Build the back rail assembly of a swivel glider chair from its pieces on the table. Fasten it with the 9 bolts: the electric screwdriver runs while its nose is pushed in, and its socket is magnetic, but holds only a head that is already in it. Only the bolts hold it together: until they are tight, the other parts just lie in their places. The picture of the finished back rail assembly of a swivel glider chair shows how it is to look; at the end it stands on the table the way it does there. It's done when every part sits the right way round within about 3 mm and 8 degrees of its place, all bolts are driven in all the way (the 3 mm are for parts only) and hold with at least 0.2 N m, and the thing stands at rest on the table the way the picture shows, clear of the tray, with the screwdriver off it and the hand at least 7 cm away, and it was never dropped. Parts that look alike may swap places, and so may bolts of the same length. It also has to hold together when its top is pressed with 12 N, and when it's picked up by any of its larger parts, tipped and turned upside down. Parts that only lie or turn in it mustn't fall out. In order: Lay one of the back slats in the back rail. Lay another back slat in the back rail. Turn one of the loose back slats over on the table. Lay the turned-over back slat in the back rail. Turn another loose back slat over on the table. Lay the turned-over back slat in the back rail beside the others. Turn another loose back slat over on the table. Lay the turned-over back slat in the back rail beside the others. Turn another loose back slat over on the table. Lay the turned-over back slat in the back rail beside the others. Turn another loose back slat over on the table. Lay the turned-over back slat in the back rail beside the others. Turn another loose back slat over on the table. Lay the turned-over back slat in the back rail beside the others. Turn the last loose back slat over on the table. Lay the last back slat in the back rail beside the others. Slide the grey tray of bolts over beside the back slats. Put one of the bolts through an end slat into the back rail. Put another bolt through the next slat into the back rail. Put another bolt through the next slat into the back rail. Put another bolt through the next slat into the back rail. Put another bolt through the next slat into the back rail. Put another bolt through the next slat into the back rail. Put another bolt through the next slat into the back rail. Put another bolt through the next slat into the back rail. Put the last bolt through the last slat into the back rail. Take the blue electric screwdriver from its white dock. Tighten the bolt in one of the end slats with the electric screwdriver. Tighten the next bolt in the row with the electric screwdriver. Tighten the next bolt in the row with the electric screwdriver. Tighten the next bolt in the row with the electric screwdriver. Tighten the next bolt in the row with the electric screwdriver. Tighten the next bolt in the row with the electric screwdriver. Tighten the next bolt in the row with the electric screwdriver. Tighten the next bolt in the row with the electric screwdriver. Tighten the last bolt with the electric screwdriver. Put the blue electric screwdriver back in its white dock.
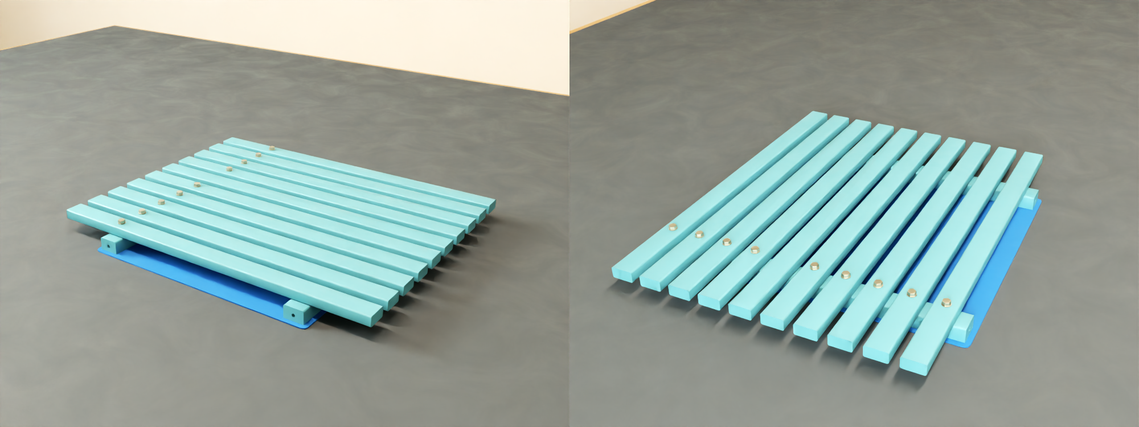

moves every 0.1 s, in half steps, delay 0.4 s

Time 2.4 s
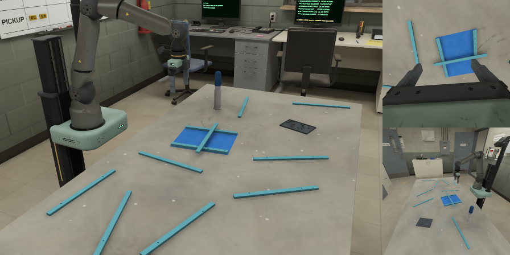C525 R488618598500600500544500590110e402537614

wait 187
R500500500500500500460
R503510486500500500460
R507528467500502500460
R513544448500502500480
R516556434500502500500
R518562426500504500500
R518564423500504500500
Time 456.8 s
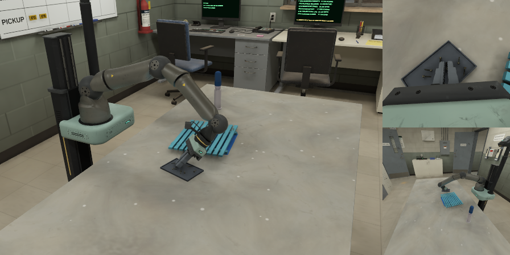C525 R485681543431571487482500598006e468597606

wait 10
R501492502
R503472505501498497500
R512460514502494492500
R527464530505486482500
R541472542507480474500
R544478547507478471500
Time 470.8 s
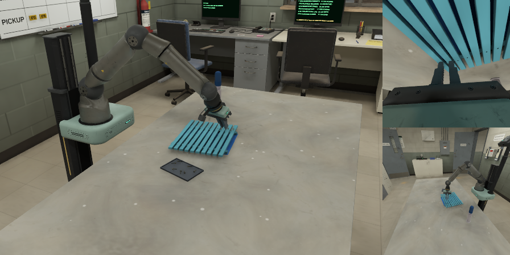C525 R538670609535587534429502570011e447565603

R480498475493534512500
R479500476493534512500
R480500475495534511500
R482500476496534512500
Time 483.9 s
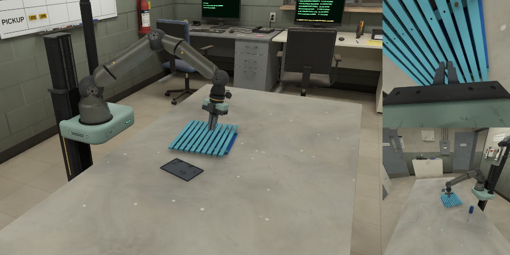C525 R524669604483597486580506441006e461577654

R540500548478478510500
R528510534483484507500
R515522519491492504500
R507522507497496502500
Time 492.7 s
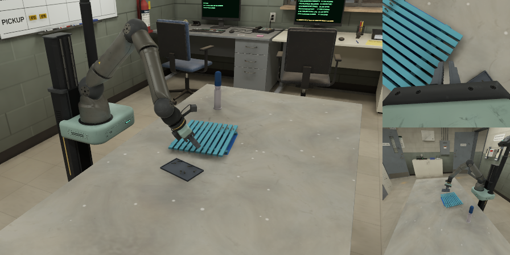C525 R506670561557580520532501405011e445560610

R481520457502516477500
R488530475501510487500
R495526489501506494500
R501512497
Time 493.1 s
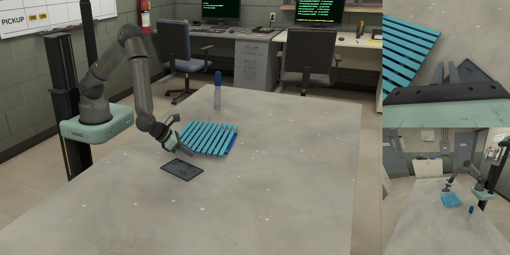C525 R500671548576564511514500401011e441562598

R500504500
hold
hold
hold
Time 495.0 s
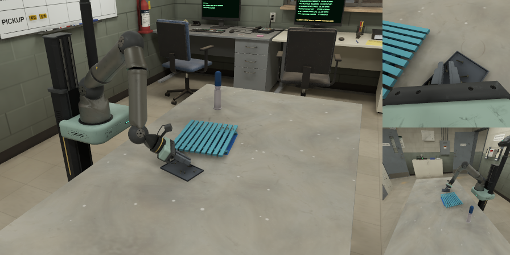C525 R498677543582557506507500400011e442568590

R500508500
R500506500
hold
hold
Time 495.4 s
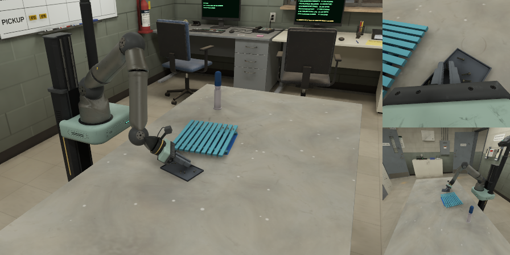C525 R498680543582557503504500400011e443569590

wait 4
R500500500
R500500500500500500489
hold
hold
hold
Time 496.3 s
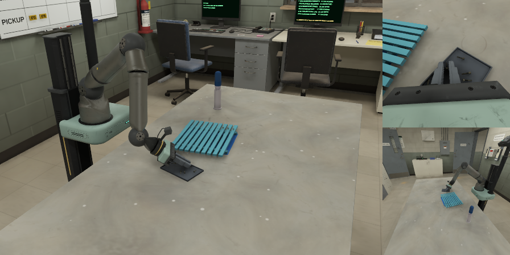C525 R498680543582557503504500400011e444570589

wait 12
R499488503
R502468506499498503500
R507460522498492511500
R515466543497484521500
R521474556498478526500
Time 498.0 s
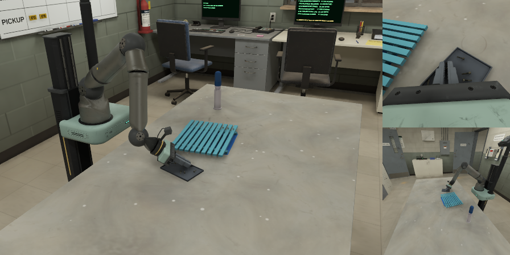C525 R498680543582557503504500400006e443570589

R523478559496478527500e505474557
R523484559495478528500
R523490559493476529500
R521494556492476527500
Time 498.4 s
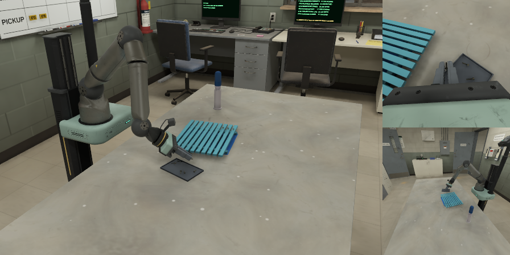C525 R500673549577564508511500401006e441563596

R522496558491476526500
R522498558489476527500
R523498559489478527500
R522500558488478525500
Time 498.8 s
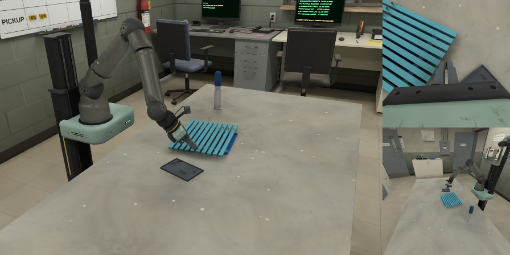C525 R505670562559579517528500404006e442558608

R521502556487476523500e524516561
R523504555485476524500
R523504555484478523500
R521502553483478521500
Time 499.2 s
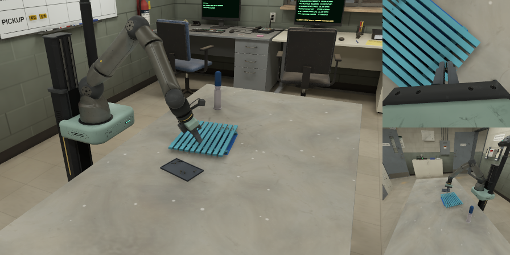C525 R509669575538590519545500411006e446558620

R523500552483476521500
R524500554480476521500
R524500554480478521500
R523498552479478519500
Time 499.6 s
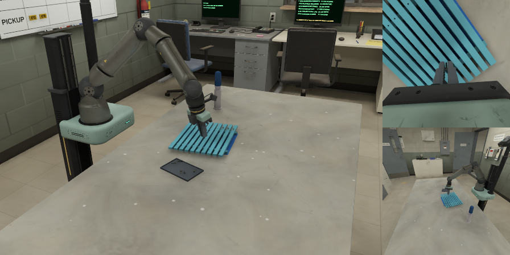C525 R514670587518597514560500420006e451562633

R525500551478476517500
R525498551478476517500
R525500551477478516500
R524500549476478514500
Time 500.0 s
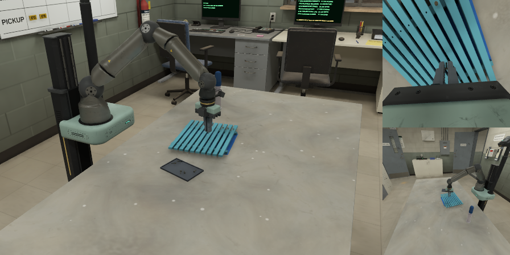C525 R519669599501600501574500433006e455567647

R526498550476476514500
R527496547477478513500
R524496546476478511500
R517508537481482508500
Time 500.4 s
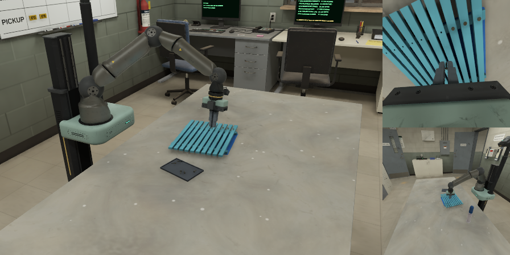C525 R525669611489598483585500447006e458575659

R512524521491490504500
R506524508496496501500
hold
R501500502500500500500
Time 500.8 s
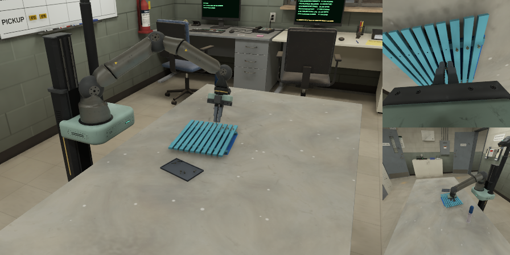C525 R530668621484591463593501463006e459583670

hold
hold
hold
hold
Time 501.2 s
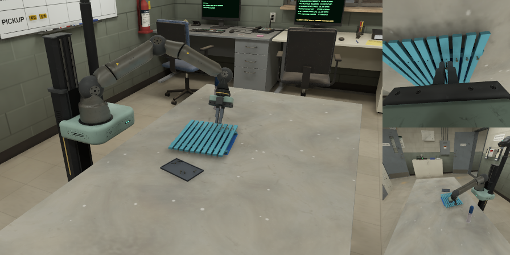C525 R532672625485589457594500467006e460587674

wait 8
R500504500
R499510498
R497514499
R498512501
R500510500
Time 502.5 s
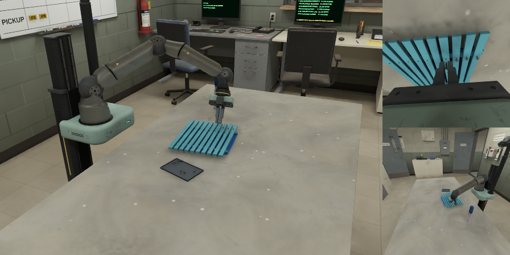C525 R532672624485589457594500467006e460587673

R500508500
R500506500
hold
hold
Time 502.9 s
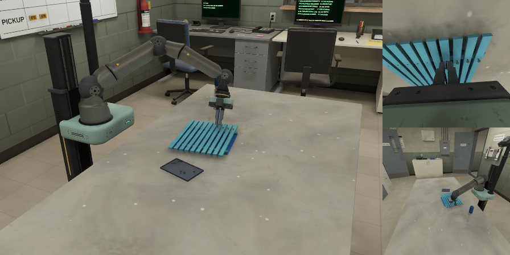C525 R532674624485589457594500467006e460588674

hold
hold
hold
hold
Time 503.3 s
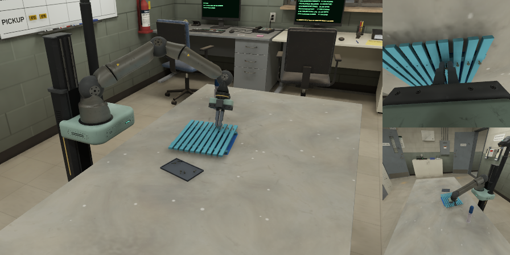C525 R532676624485589457594500467006e461589674

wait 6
R502502499
hold
R502502499
R502502499
hold
hold
R500500500
hold
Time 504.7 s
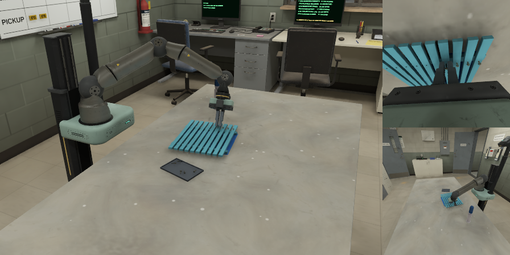C525 R532676624485589457594500467006e461589673

hold
hold
hold
hold
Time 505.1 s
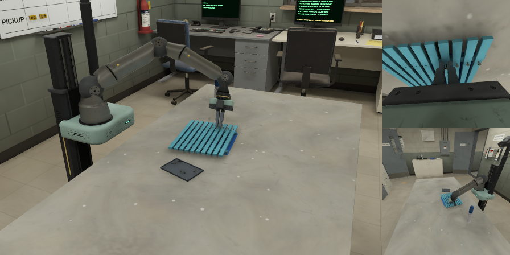C525 R532676624485589457594500467006e461590673

hold
hold
hold
hold
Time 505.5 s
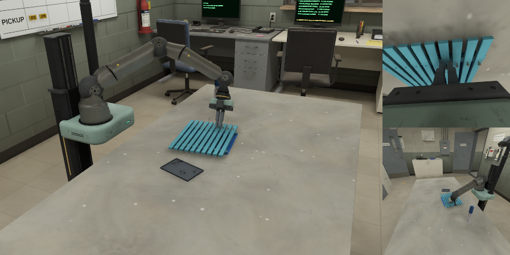C525 R532676624485589457594500467006e461590673

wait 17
R500500500500500500514
R500500500500500500503
R499490498e498498504
R498472494502500499500
R494466480509502496500
R484476451522504493500
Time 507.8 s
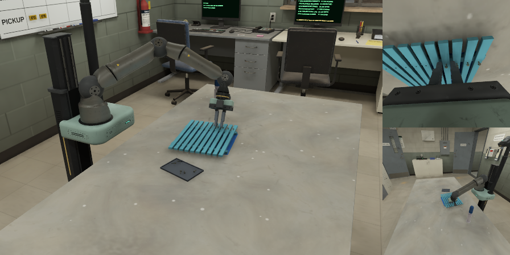C525 R532676624485589457594500467020e461590673

R475490430531504489503
R472496423534504486500
R473498421534502486500
R475498420534502486500
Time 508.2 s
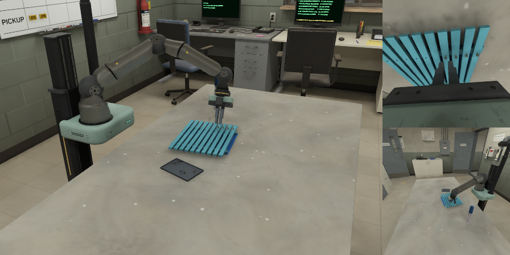C525 R531671621486592462594500466008e460586672

R475498423534504486500
R475498423534504486500
R473498421534504486500e492486402
R472498420534504486500
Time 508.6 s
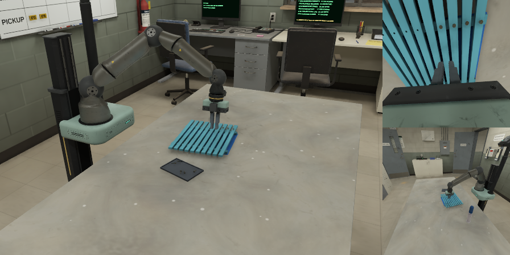C525 R525670603495599487593500464011e458572654

R472500423533504485500
R473498421533504485500
R475498423535504484500
R473502421535504484500
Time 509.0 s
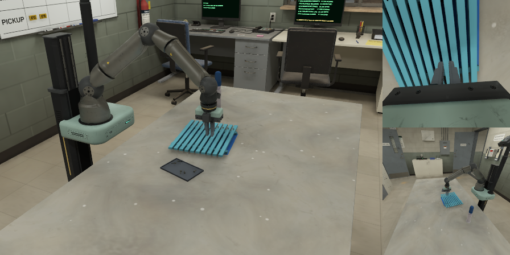C525 R519670586506599513592500461011e456567631

R474502419533504485500
R475502420533504485500
R475504420533504485500
R474508419532504483500
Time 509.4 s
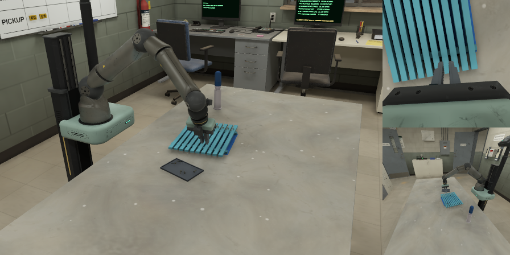C525 R513669568518591538591499458011e453569608

R475512420532504483500
R476518425530504484500
R480524441525504488500
R489532469514502493500e489566462
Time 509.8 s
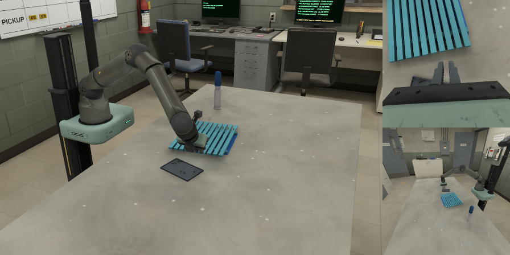C525 R508670550529576559590500456011e449580586

R498528489505502497500
R502516499
R499504498
R500500500500500500500
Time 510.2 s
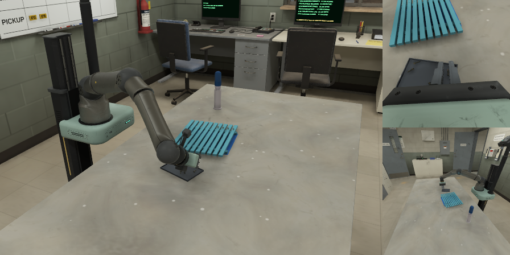C525 R503674535538559572588500453011e442599566

hold
hold
hold
hold
hold
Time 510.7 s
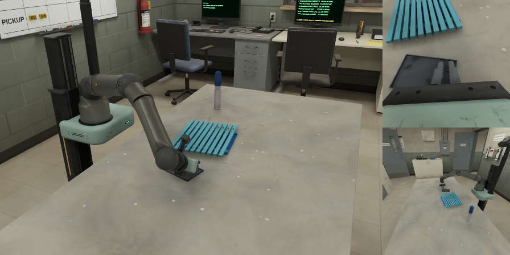C525 R503677535539557572588500453011e442603564

hold
R500502500
R500508500
R500514500
R500514500
R500510500
R500508500
R500506500
hold
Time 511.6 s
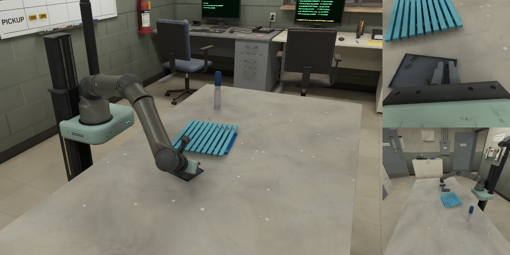C525 R503679535539557572588500453011e442605564

R500502500
hold
hold
hold
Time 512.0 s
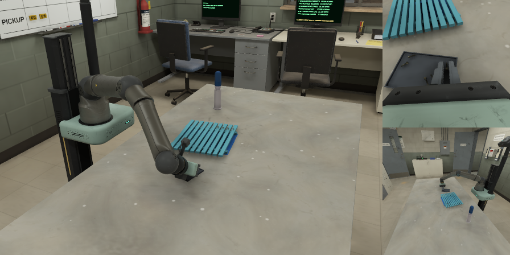C525 R503680535539557572588500453011e442606564

hold
hold
R500500500500500500489
hold
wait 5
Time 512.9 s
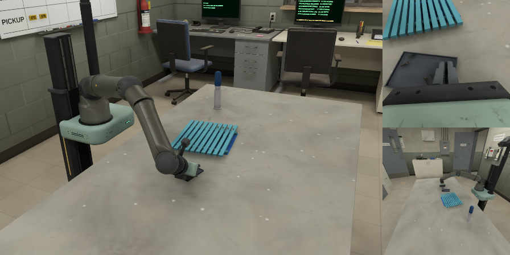C525 R503680535539557572588500453006e442606563

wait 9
R500498500
R499482503
R501464509497500502500
R508458533486498507500
R514464563475496512500
R516472581470496516500
R515480584468496517500
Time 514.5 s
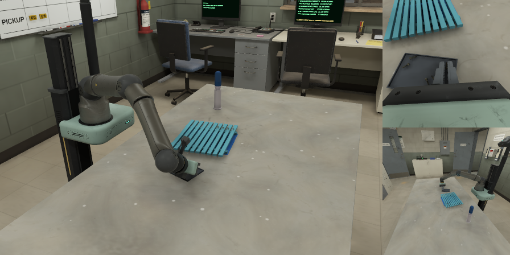C525 R503678535539558572588500453006e442604564

R514486582468496517500e527422607
R514492582466496518500
R515496584466496518500
R514498582468496517500
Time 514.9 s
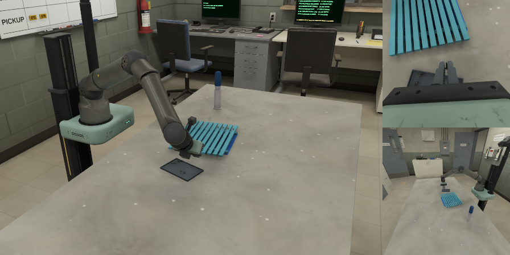C525 R506671549531573560589499455006e446585578

R514500582467496515500
R517500583465496516500
R517500583465496516500
R516502581467496515500
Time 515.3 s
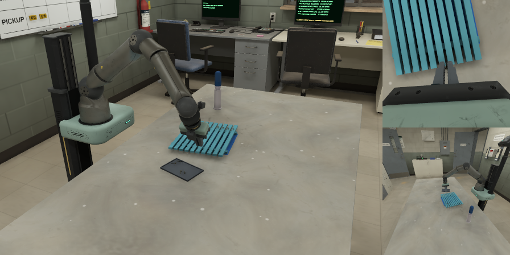C525 R509669568519590540590500457006e450569602

R514502582467496515500
R516500581466496514500
R516500581466496514500
R516500581467496515500
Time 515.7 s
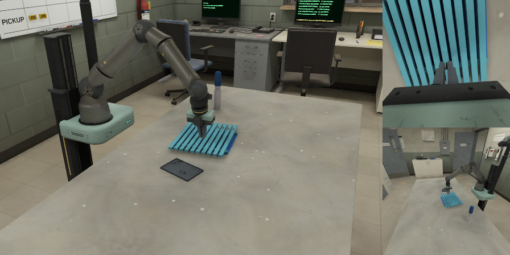C525 R512669587507599516592500460006e451562625

R517500583467496515500e503540611
R519498581466496514500
R518496580466496511500
R513498573469496511500
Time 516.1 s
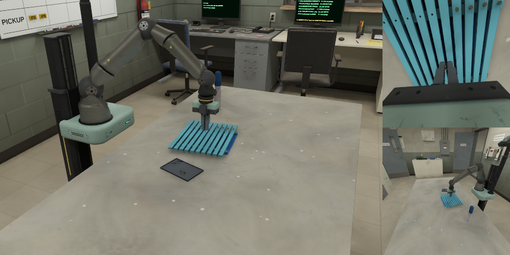C525 R516669605496599490593500463006e452563648

R509510552477498508500
R506524527489498505500
R502520511497498502500
R501508502
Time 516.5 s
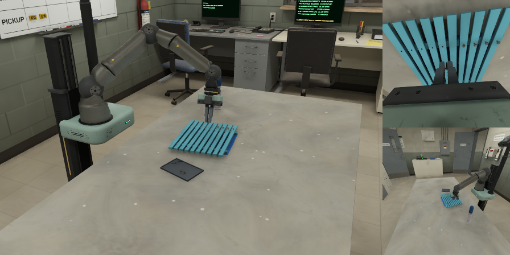C525 R520669623488593465594499466006e452573671

R500502500
hold
hold
hold
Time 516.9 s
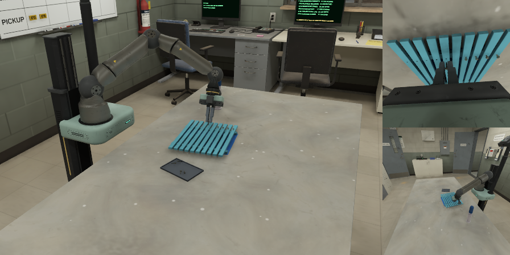C525 R521672628485589457594500467006e452580680

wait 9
R500506500
R500512500
R499512498
R499510498
R500508500
R501506502
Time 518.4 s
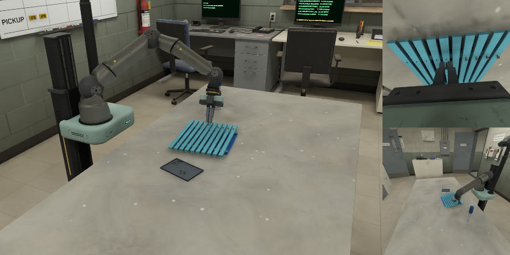C525 R521673628485589457595500467006e452580680

hold
R500500500
hold
hold
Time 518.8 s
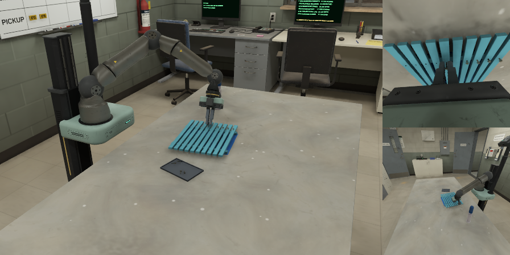C525 R520675628485589457595500467006e453582680

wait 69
R500504500
hold
hold
R498502501500500500515
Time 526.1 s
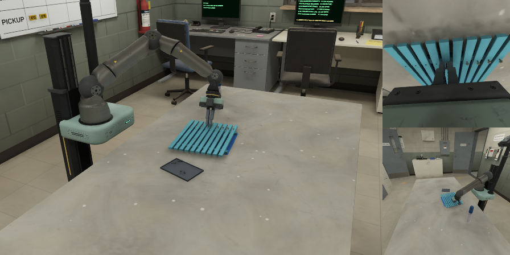C525 R521676628485589457595500467006e453582680

R498502501500500500503
R499494498500502500500
R497474492
R493464478502506499500
